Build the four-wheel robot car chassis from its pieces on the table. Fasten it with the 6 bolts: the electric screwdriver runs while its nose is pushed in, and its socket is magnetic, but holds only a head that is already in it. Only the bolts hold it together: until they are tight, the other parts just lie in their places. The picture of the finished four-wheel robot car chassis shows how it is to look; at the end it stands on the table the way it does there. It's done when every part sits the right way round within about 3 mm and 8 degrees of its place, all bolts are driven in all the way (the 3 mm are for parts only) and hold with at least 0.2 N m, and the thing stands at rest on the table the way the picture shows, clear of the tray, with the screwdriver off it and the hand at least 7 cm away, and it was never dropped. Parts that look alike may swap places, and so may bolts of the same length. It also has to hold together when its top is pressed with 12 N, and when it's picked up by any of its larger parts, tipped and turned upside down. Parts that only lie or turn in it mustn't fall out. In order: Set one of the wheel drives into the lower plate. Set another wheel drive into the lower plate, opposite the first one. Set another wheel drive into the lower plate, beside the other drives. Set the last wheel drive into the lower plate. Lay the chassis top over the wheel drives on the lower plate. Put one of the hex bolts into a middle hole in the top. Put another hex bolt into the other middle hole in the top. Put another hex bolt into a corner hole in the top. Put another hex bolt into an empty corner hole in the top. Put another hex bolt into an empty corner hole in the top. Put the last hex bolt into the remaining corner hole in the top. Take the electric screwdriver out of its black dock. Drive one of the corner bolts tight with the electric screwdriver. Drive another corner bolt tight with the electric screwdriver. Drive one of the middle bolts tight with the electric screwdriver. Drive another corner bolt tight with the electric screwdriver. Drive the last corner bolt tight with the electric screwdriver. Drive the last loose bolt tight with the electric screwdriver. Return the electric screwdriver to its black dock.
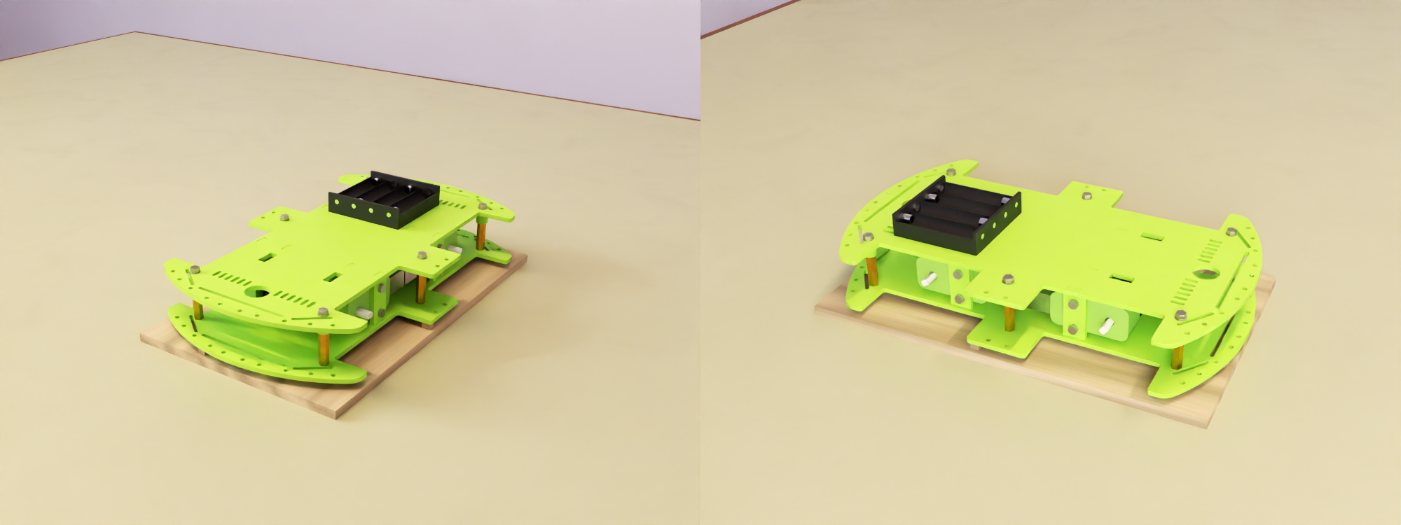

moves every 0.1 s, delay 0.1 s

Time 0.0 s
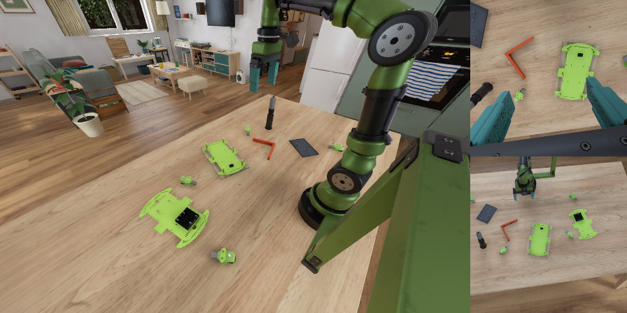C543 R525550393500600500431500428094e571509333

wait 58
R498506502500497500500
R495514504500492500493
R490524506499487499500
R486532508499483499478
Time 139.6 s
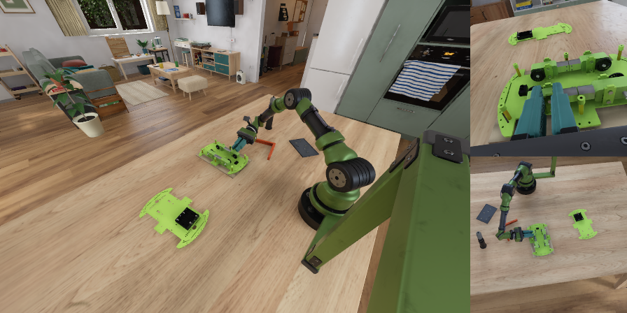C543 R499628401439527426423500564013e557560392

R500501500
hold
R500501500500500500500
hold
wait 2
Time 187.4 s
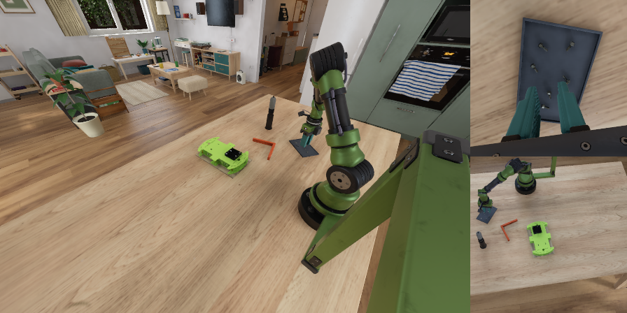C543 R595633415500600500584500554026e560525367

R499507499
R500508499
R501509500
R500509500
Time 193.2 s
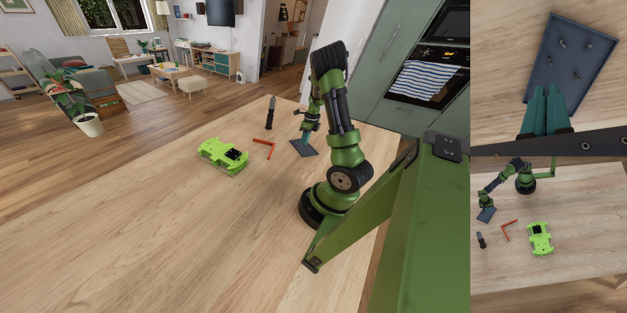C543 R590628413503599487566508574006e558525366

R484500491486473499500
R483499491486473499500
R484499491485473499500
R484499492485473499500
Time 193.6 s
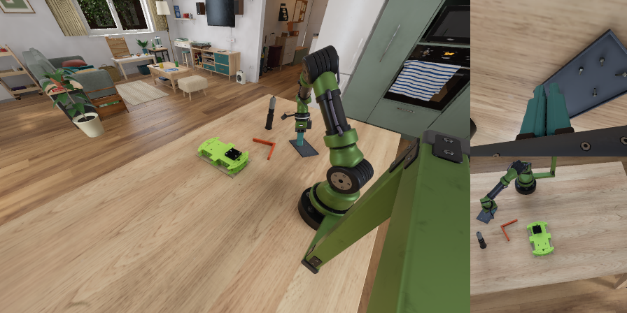C543 R584628409511595471537523590006e556527367

R484498493485474499500
R484498493485474499500
R485499493485474498500
R485499494485474498500
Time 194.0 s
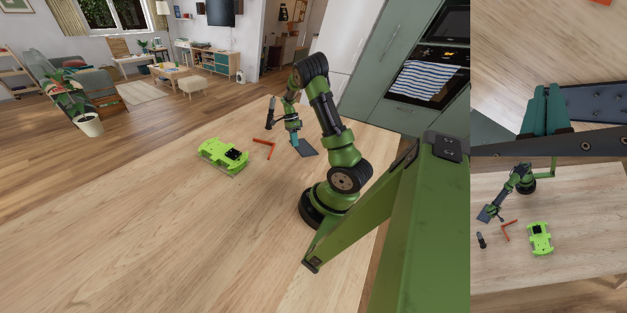C543 R576627406530585457497546589006e550532369

R485498495484474498500
R484497497484474498500
R483497498484475497500
R482496499484475497500
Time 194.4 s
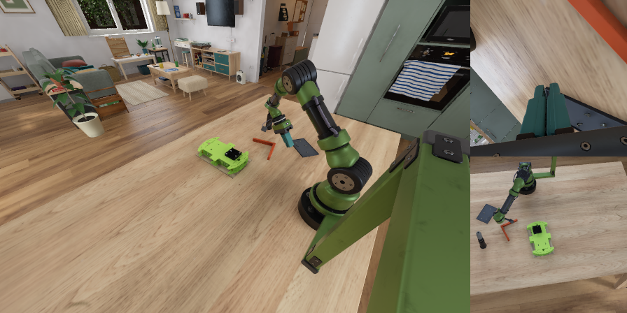C543 R569626405550573454467565568006e543536370

R481494499483475497500
R481493499483475497500
R481492499483475497500
R480490500483475497500
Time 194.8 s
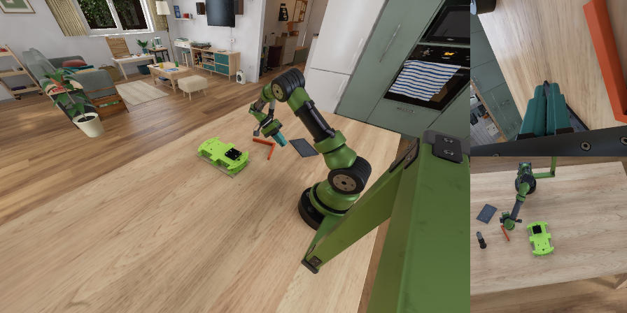C543 R561623404569560460451580534006e536541368

R479488500483475497500
R478487501483475496500
R477485501482476495500
R475484501482476495500
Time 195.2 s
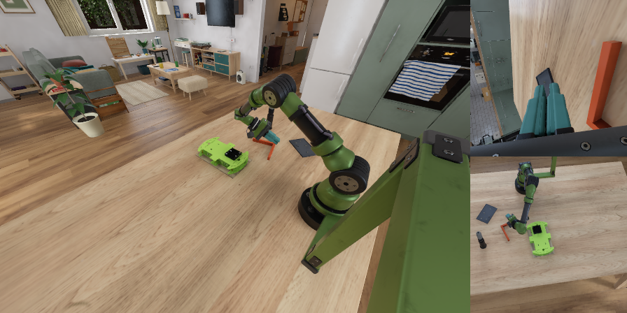C543 R552617405585547474450586493006e529544364

R474484500483476495500
R472486499483476495500
R470489499482476494500
R469491499482476493500
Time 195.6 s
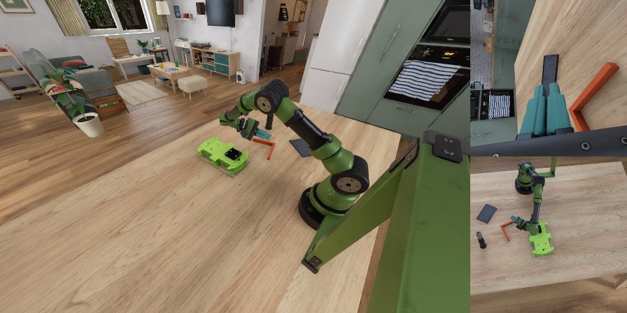C543 R539611405593537496466582455006e523545356

R468493498482476493500
R465494496482476493500
R463496495483476492500
R461498494483477490500
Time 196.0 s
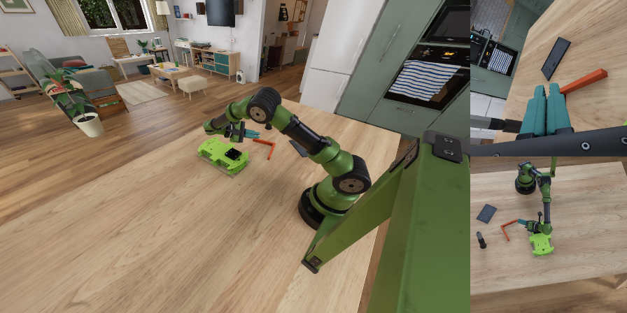C543 R524609404593529521495569427006e517548348

R460500493483477489500
R459501490483478488500
R457502488483478487500
R455503485484478487500
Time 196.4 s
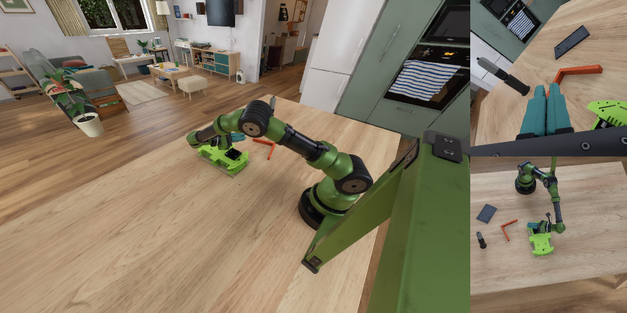C543 R509609401588522542527549417006e512552341

R453505482484478486500
R453506479484478485500
R454507477484478486500
R457511480486480488500
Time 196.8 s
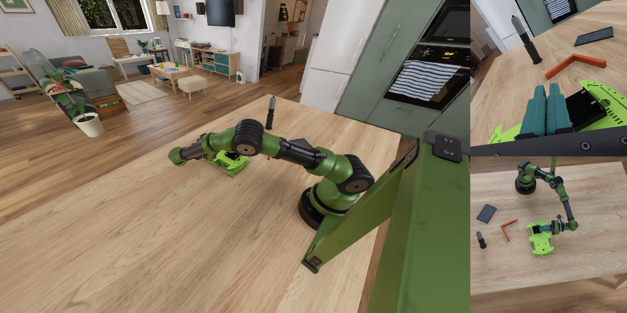C543 R486611391572519566565516425006e506561328

R463517485488483490500
R479521494492489494500
R495521501e498510506
R502515504
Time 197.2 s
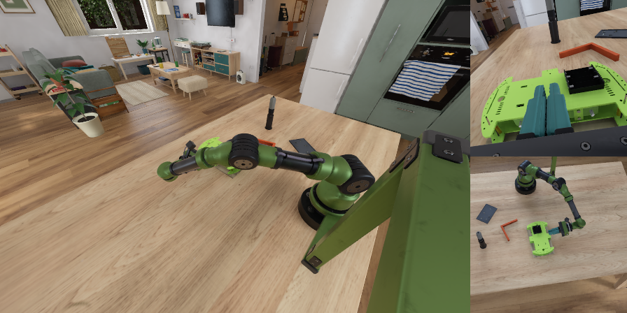C543 R476619388562521576577501436006e504567326

R502506502500500500500
hold
hold
R500500500
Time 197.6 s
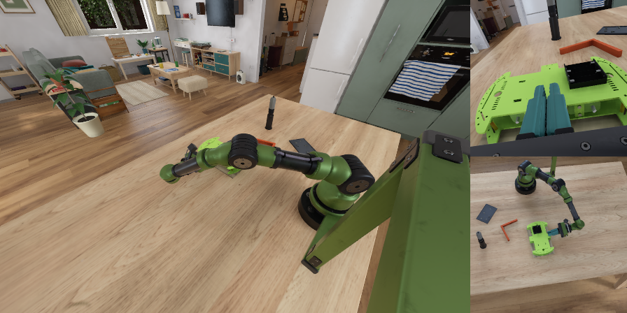C543 R476621389562521576577501436006e504568327

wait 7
R500501500
R501503500500501499500
R501504500
R500504500
R500503500
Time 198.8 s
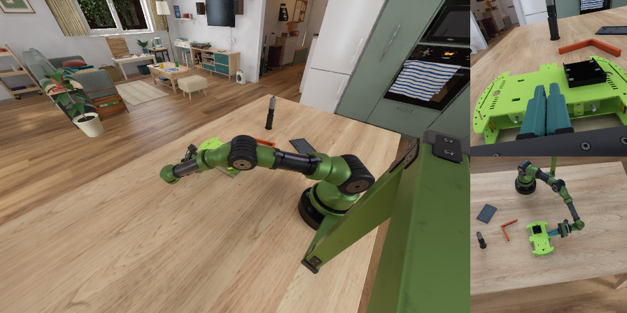C543 R477622389563520575577500436006e504570327

R500503501
R500502500
R500502500
R501502501
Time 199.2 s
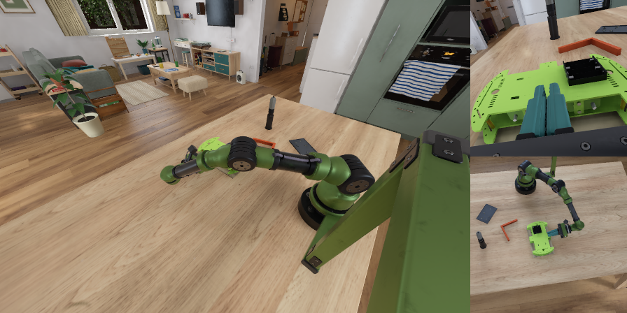C543 R477623389563520575576500436006e504570327

hold
R500500501
R498500500
R499500499
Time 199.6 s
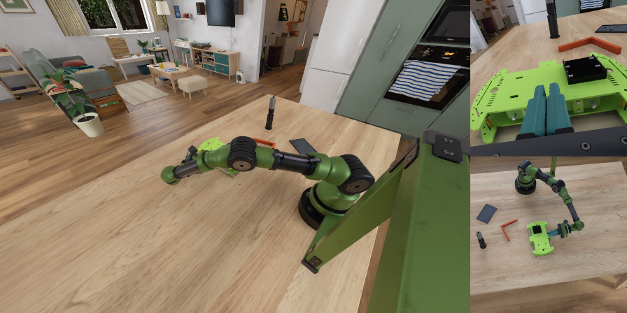C543 R477623389563520575577500436006e504570328

R500500499
R501501499
R501501501
R500501501
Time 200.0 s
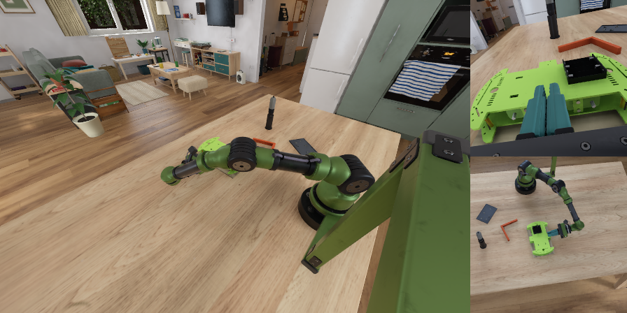C543 R477624388563520575577500436006e504570327

hold
R500501500
hold
hold
hold
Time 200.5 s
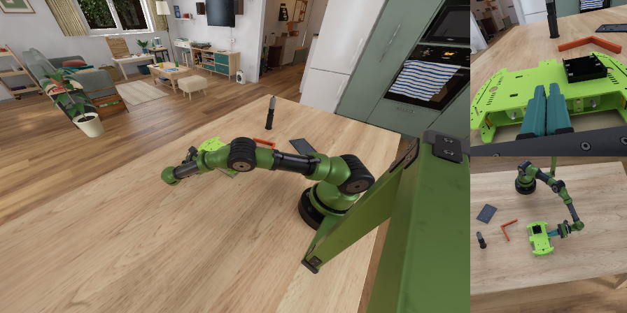C543 R477624389563520575577500436006e504571328

hold
hold
hold
hold
hold
R500501500500500500514
R500501500500500500508
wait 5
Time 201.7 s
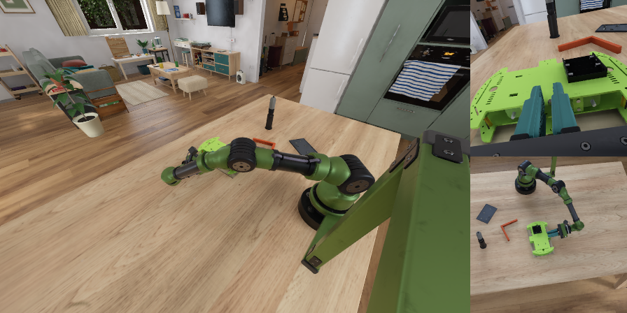C543 R477624389563520575577500436014e504571328

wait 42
R499497499
R497489496
R498480493501502501500
R504475491503506504500
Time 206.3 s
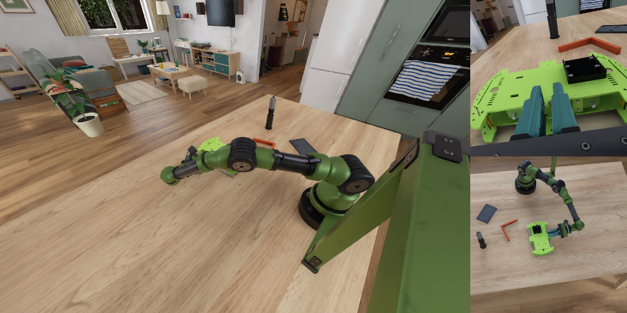C543 R476622388563520575577500436014e504570327

R517477494507511507500
R534485501511517509500
R545491506514521511504
R547493507515523512500
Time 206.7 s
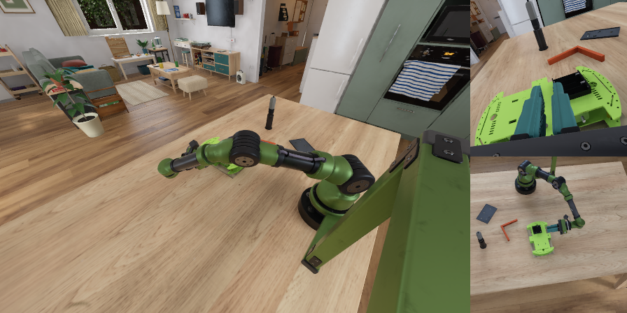C543 R486613386574519564562517423014e506561327

R545494506515523512503
R544495506515523511500e509482521
R543496505515523511500
R541497504515523511500
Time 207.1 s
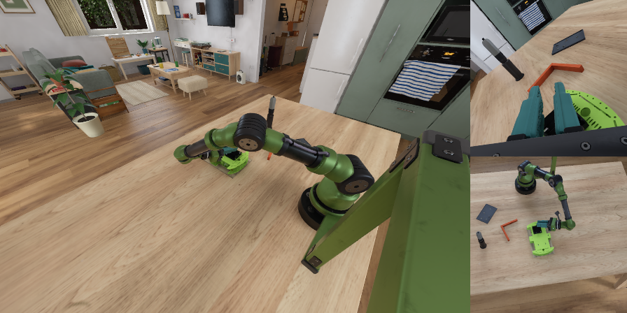C543 R505611389589521541529543415017e511553335

R539498504515523510503
R537498505516524509500
R534499505516523509505
R533501505516523509500
